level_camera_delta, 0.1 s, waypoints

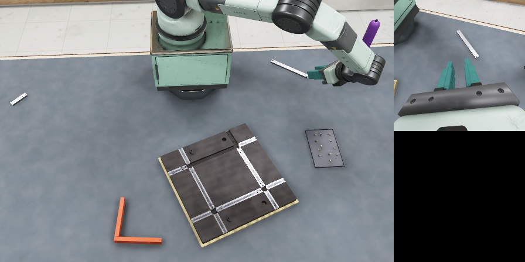R 402 956 933, -42 68 61, 82 0 57, 26. Camera 1071, 0 81 58, 100 0 0

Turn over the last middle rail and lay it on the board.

R506511537506485505500
